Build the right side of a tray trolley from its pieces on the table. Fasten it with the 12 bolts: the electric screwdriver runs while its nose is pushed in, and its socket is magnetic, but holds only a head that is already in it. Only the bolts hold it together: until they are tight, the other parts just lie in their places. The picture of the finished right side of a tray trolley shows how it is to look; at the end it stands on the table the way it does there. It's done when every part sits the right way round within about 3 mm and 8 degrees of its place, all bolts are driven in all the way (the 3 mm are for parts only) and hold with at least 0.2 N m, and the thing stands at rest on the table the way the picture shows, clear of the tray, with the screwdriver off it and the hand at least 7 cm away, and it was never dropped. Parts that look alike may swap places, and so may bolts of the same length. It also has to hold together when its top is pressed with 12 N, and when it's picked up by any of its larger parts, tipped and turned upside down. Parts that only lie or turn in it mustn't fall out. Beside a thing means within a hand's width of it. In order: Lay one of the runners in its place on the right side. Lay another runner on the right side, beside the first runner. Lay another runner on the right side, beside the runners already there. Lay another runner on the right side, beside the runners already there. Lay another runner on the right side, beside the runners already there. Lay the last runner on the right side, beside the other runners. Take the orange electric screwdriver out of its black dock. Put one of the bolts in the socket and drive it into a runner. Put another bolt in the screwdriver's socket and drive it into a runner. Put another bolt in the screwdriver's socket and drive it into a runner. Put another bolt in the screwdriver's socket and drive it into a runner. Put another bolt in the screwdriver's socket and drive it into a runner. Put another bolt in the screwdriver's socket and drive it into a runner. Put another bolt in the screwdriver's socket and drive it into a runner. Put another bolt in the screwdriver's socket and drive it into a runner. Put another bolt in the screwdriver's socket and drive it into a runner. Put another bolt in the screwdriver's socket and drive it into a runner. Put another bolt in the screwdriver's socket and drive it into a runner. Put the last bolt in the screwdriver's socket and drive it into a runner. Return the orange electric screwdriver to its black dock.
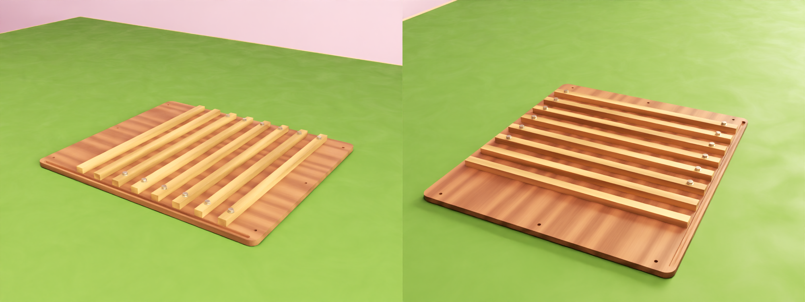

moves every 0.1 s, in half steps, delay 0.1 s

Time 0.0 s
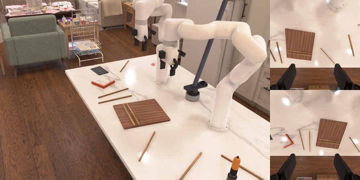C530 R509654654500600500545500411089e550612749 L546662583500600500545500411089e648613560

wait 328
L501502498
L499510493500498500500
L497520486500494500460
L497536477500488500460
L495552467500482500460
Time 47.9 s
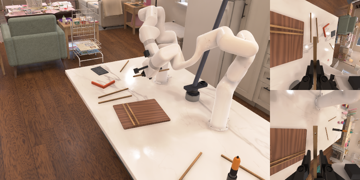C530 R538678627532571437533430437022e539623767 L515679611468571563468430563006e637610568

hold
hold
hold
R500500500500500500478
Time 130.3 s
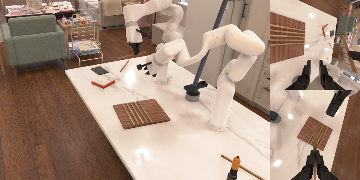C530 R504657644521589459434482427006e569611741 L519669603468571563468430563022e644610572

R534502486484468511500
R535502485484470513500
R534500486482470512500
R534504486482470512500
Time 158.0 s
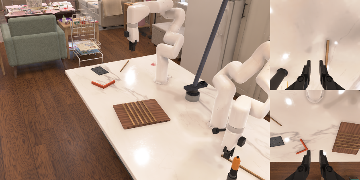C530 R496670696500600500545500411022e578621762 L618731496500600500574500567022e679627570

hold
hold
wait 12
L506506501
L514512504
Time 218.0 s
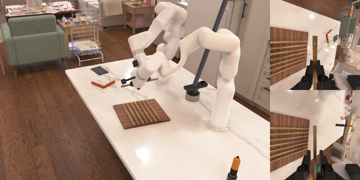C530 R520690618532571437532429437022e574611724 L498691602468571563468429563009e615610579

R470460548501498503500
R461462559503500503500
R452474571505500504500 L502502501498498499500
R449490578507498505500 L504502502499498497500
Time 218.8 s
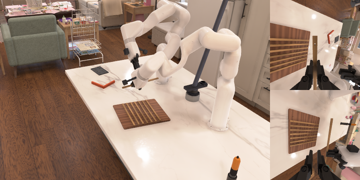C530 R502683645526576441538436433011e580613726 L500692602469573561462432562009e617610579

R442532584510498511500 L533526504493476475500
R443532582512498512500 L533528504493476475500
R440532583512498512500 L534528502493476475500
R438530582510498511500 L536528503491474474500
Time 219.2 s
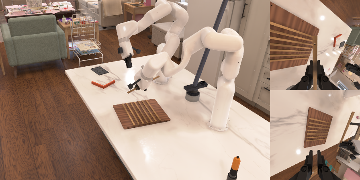C530 R490689663521582447544444430011e576611725 L506698603473581553441443557009e621609579

R440530583510498511500 L535528504491474476500
R437532584511498514500 L535530504491472476500
R440532583511498514500 L537528505492472479500
R438532587510498511500 L538528503492470479500
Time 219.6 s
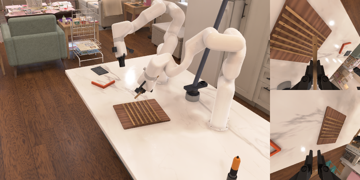C530 R477696681514587454549453427011e569610724 L514704603478588543422458546009e624609578

R438528587510498511500 L537528501491470481500
R438528582512498512500 L537530501489472480500
R436526581511500514500 L536528503488470482500
R439528585510500511500 L536528503488470482500
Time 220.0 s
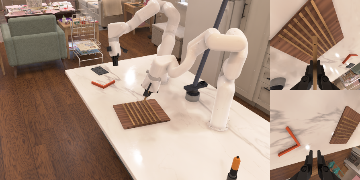C530 R464702700507592461554463424011e559609725 L522710604483593532408473530009e627609578

R441526581510498511500 L535530504488470482500
R440528583512498512500 L535530504487470484500
R443528582512498512500 L534530502487470485500
R441526586510498511500 L534528502489468486500
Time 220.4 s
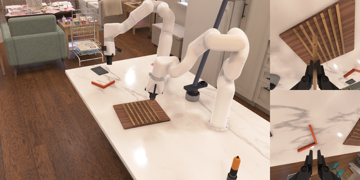C530 R449709720500595469558475423011e545609727 L531717605490598519401489507009e629609579

R440528587510498513500 L535528504488468488500
R440526587511500514500 L536528503486468487500
R439528585512500512500 L533528504487470490500
R437532584510498511500 L531534505487474490500
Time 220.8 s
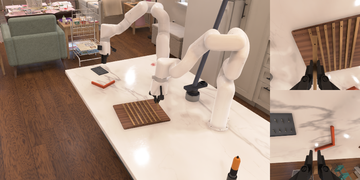C530 R438714737493597475560484422011e537611730 L537723605495599509401496486009e629609580

R441534581510498511500 L524540504490480493500
R445532583512500512500e449524526 L519544502493484495500
R451532568510498511500 L513544501496490498500
R457540558508498508500 L506540501498496499500
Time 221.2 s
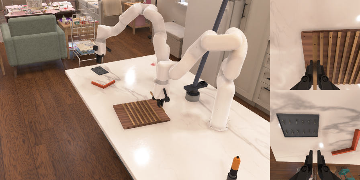C530 R424722757485597484562497422011e522617736 L543732606500600501405500470009e623609582

R467540540506498507500 L503530499
R477534527 L500520500
R489524515 L499512502
R497518501
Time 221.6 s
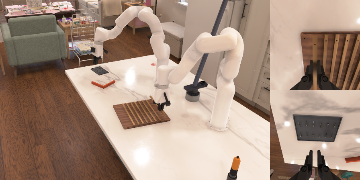C530 R418730765482597487563501423011e515622739 L543738606500600500405500469009e619610583

R498510499
R501506498
hold
R501498498502500501500
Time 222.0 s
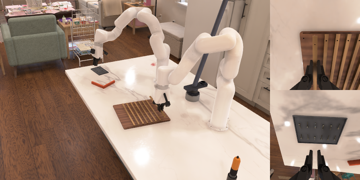C530 R418732765481597487563502423011e515622739 L543738606500600500405500469009e619610583

hold
R500500500
hold
hold
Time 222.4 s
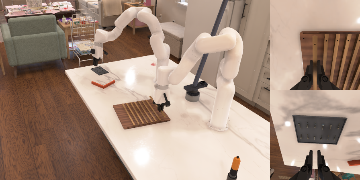C530 R418732765481597487563502423011e515622739 L543738606500600500405500469009e619610583

hold
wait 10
L500504500
L500510500
L501518498500498500500
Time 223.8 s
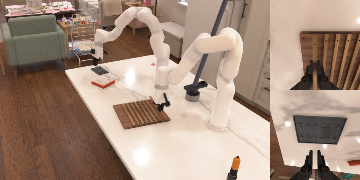C530 R418732765481597487563502423011e515622739 L543739606500600500405500469009e619610583

L498524499
L498524499
L498518499
L500512500
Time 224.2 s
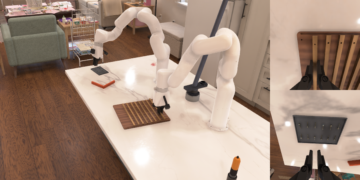C530 R418732765481597487563502423011e515622739 L543743606500600500405500468009e615610584

L500508500
L500504500
L500504500
L500504500
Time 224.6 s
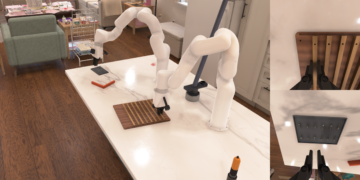C530 R418732765481597487563502423011e515622739 L543745606500600501405500468009e613611584

hold
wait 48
L500504500500500500514
L500504500500500500507
hold
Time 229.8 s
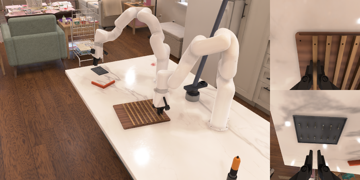C530 R418732765481597487563502423011e515622739 L543745606500600500405500468009e613611584

hold
L504504502
L504500502
L504492500500500500506
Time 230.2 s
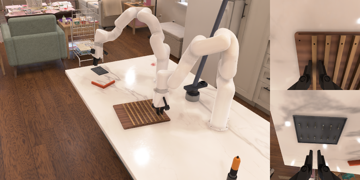C530 R418732765481597487563502423011e515622739 L543745606500600500405500468016e613611584

L503474499
L498454499
L497446501
L497440501
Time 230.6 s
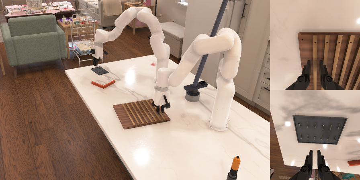C530 R418732765481597487563502423011e515622739 L543740606500600500405500468022e618610583

L499448502
L502464501
L503484499
L498490499
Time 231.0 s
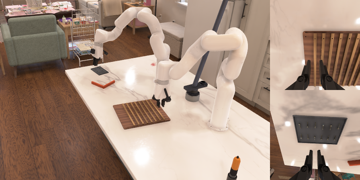C530 R418732765481597487563502423011e515622739 L543730606500600500405500468022e627609582

hold
L500500500
hold
hold
L498500495500496500500
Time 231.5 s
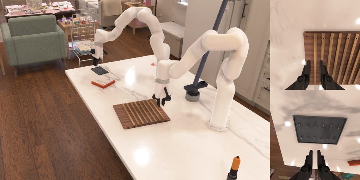C530 R418732765481597487563502423011e515622739 L543728606500600500405500468022e627609581

L482494471501484498500
L455482422503458497500
L432468355506428496500
L432458285508402492500
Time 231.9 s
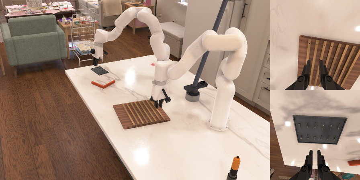C530 R418732765481597487563502423011e515622739 L537726594501600502415502448022e626609581

L453446211508376492500
L506436158505362493500
L580424125503352493500e468510453
L659412133499352493500
